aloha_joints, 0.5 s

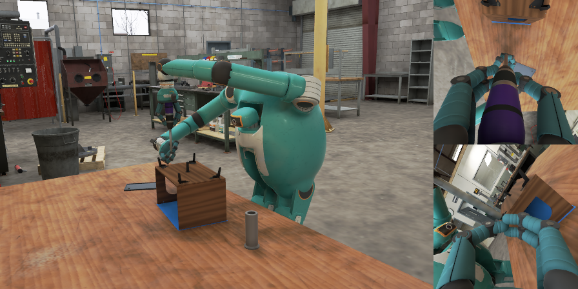R joints 17 63 -29 96 -20 57 -143, 398 -194 941, 17 99 0, 58 -10 -81, 0, tips 0 -4 129, 12 3 130, -12 4 130. L joints 119 3 -74 52 -73 93 67, 404 -200 1079, -3 -4 -100, 99 -13 -2, 20, tips 0 19 144, 12 -20 146, -12 -17 146. Torso joints 484. Base. Camera 1099 1338 1319, -51 -84 -20, -85 52 -3
[2.070, 0.053, -1.287, 0.912, -1.271, 1.617, 1.173, 0.16, 0.000, 0.019, 0.144, 0.012, -0.020, 0.146, -0.012, -0.017, 0.146, 0.305, 1.098, -0.502, 1.683, -0.357, 0.995, -2.488, 0.00, 0.000, -0.004, 0.129, 0.012, 0.003, 0.130, -0.012, 0.004, 0.130, 0.484, 0.000, 0.000, 0.000]

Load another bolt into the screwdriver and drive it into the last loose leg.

[2.062, 0.025, -1.256, 0.868, -1.293, 1.660, 0.616, 0.04, 0.000, -0.010, 0.129, 0.012, 0.006, 0.135, -0.012, 0.002, 0.137, 0.304, 1.098, -0.502, 1.683, -0.357, 0.995, -2.488, 0.00, 0.000, -0.002, 0.127, 0.012, 0.001, 0.128, -0.012, 0.001, 0.129, 0.484, 0.000, 0.000, 0.000]
